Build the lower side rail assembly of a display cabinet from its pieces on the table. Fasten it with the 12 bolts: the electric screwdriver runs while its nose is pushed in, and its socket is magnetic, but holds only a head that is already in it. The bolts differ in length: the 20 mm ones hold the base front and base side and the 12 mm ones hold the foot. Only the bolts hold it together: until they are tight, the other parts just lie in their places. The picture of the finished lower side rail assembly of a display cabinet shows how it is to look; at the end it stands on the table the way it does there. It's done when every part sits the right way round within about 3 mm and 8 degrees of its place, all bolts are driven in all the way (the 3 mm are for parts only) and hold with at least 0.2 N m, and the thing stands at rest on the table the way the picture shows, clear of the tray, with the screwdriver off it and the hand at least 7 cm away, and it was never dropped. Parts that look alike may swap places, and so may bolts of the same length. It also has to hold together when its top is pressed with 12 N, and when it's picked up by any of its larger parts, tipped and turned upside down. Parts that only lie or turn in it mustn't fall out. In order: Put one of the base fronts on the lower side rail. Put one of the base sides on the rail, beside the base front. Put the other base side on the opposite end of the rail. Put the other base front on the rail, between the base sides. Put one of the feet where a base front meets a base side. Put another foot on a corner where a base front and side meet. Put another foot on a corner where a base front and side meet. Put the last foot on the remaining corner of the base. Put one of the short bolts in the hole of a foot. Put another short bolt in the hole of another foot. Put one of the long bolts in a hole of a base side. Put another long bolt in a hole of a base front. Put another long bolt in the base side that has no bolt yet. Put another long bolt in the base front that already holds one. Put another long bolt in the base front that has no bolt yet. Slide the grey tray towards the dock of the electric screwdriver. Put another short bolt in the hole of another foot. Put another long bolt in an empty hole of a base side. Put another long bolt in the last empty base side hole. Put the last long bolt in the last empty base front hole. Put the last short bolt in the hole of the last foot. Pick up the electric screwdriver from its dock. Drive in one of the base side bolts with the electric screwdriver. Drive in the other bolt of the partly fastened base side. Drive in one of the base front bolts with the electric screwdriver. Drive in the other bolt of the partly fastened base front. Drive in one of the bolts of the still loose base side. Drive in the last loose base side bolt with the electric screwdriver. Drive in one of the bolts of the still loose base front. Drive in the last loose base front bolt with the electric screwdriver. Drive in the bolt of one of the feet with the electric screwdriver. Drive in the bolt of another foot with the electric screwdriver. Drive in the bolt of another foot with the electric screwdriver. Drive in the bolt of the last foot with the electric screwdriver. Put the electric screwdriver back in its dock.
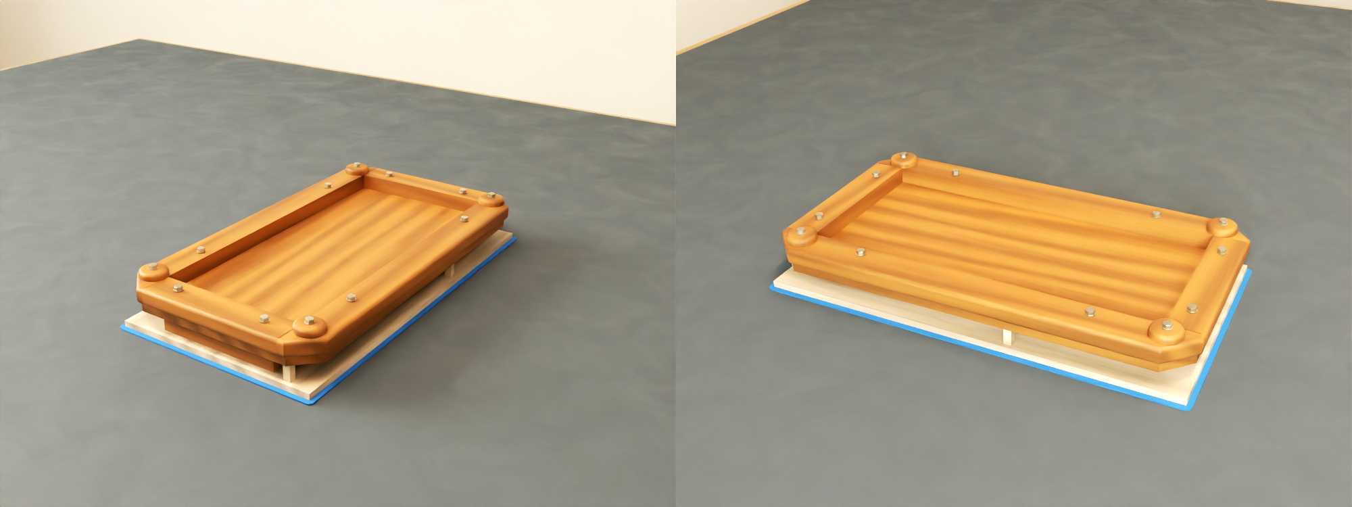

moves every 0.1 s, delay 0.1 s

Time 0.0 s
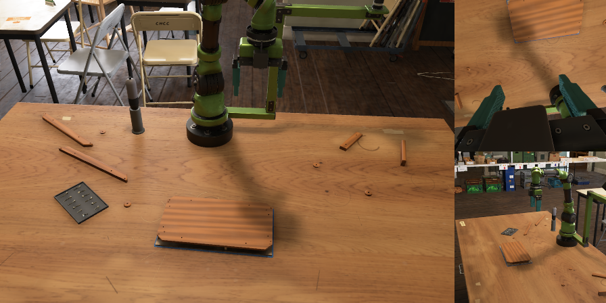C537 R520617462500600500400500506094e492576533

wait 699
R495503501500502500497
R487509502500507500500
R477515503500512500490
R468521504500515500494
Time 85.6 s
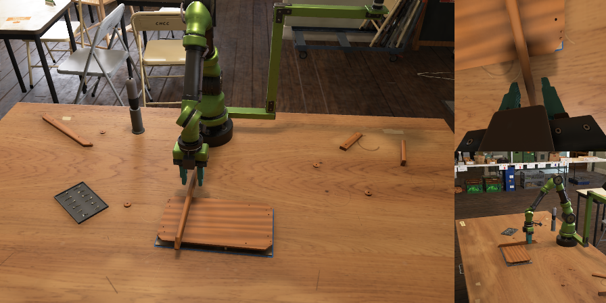C537 R477696469500600500401500510033e483579519

hold
hold
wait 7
R501500500500500501500
R501499500500500506500
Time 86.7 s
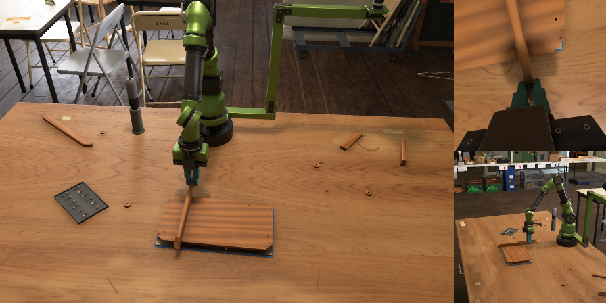C537 R477696469500600500401500511013e483579519

R500499500501500511500
R500499500502500515500
R501499500503500520500
R502498500504500525500
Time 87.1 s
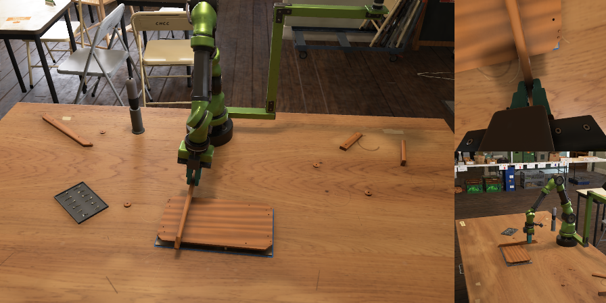C537 R477696469485599502402485511013e488580518

R501498500504500528500
R501498499503500530500
R501499499503500531500
R502501499504500532500
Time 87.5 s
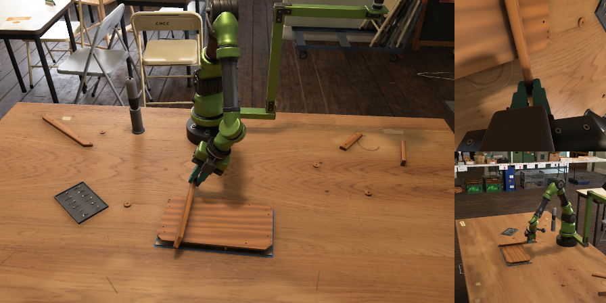C537 R478695469446584506417446509013e501584511

R502502499504499530500
R502503500504499527500
R502503500503500523500
R502503500502500519500
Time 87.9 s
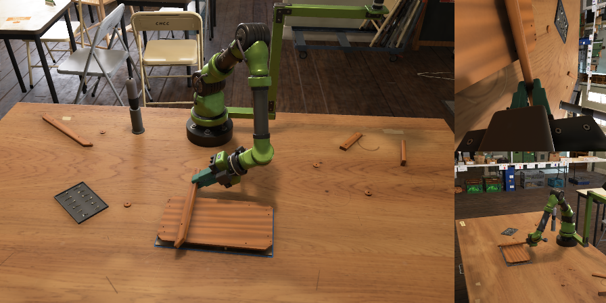C537 R479696469412547510453412505013e524603499

R501502500502500515500
R501501500501500509500
R500501500501500505500
R500501500501500503500
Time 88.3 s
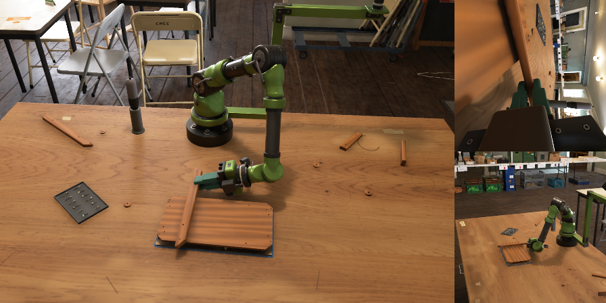C537 R479697469405529510471404503013e531611497

R500500501500500502500
hold
R500500500
hold
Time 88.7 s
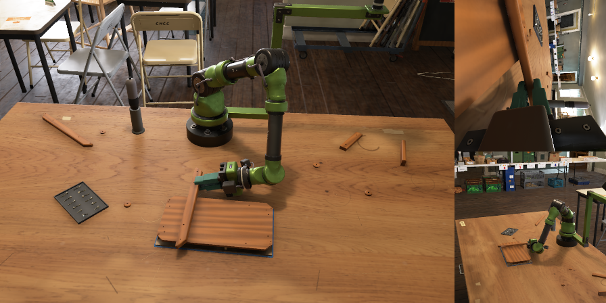C537 R479697469404526510474404503013e532612497

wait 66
R500500500500500500517
hold
hold
hold
hold
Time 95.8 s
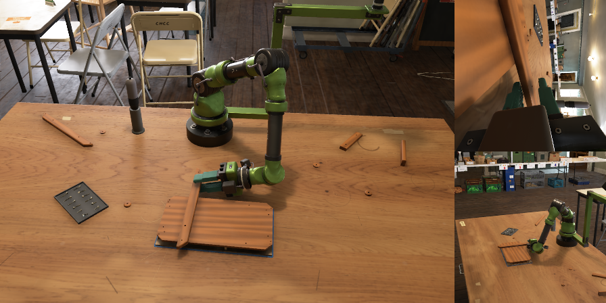C537 R479697469404526510474404503030e532612497

hold
R500500500500500500507
R504498500500500496500
R509497499499500492506
R507497499498500485500
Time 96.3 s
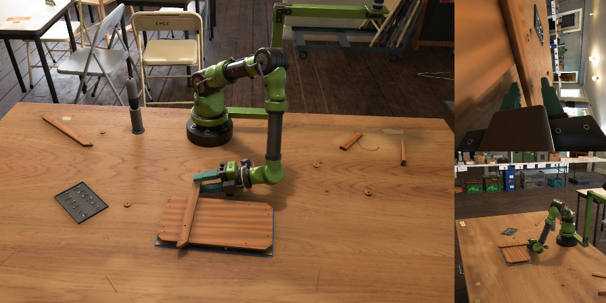C537 R481697469405530510470405503042e530609498

R503497500497500477500
R501496500496500472500
R501495500496500470500
R501495500496500470500
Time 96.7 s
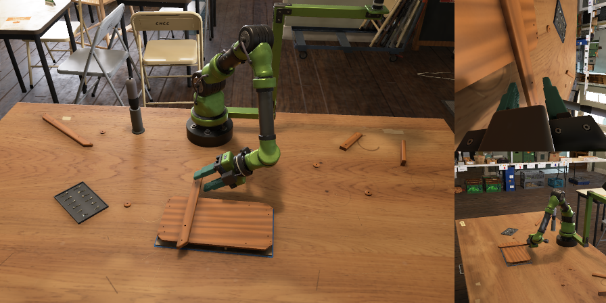C537 R482695469422562508438422507043e513591505

R500494500496500470504
R498494500497501469500
R497494500497501469500
R496494500496500470500
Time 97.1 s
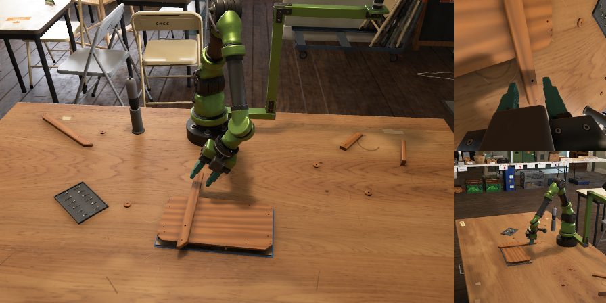C537 R482692469460591505409459510043e494580517

R495494496496500471495
R494497481497500478500
R493499465498500486500
R494501462499500493500
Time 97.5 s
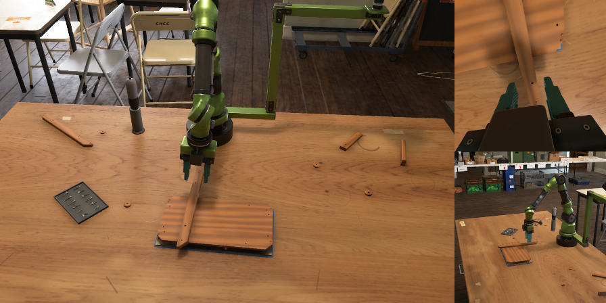C537 R479690463496600501401496511041e485580517

R496502466
R497502475
R498501485
R498501492
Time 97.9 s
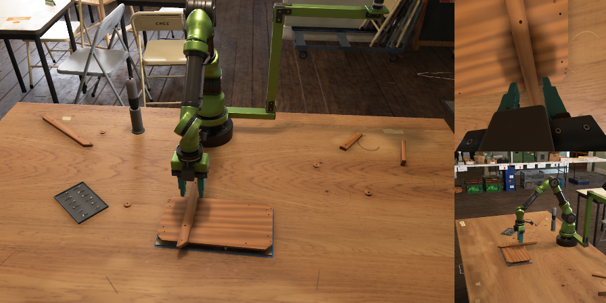C537 R478691450500600501401500511041e484584509

R499501495
hold
hold
hold
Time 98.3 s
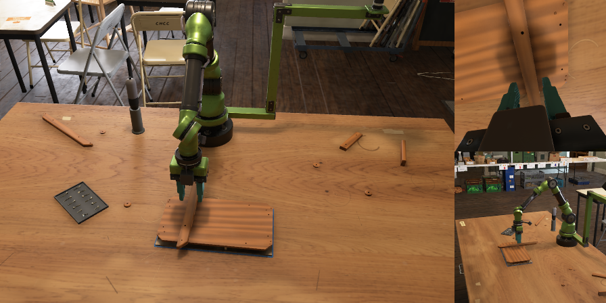C537 R478691448500600500401500511041e484585507

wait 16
R500501500
R500506500
R500511500
R500514501
R500515501
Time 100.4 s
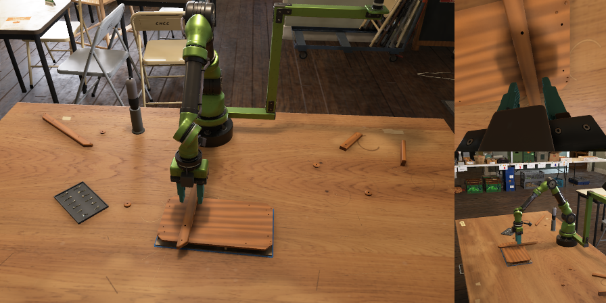C537 R478694448500600500401500511041e484586505

R500512500
R500508500
R500504500
R500501500
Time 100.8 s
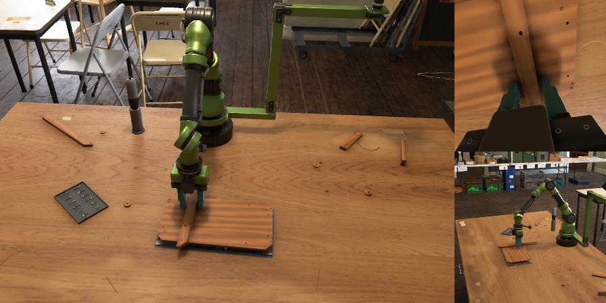C537 R478699448500600500401500511041e484587503

hold
R500500500500500500460
hold
hold
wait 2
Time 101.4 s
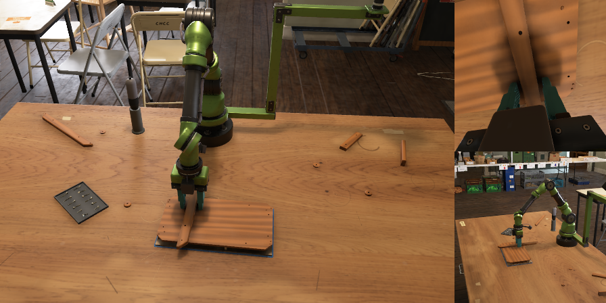C537 R478699448500600500401500511027e484587503

hold
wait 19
R500496500
R500486500
R501480500500496500500
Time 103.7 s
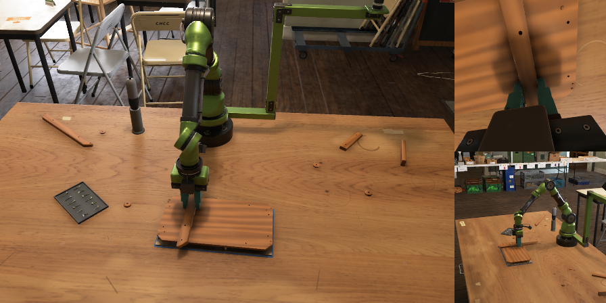C537 R478698448500600500401500511025e484586504

R506484501500485500500
R511491502500475500500
R514496503500470500500
R514498504501468500500
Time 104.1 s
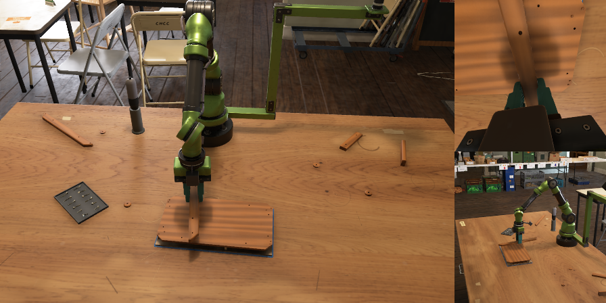C537 R481692448500600500401500483025e484584508

R514499503501467500500
R514500503500467500500
R514500503500468500500
R515500503500468500500
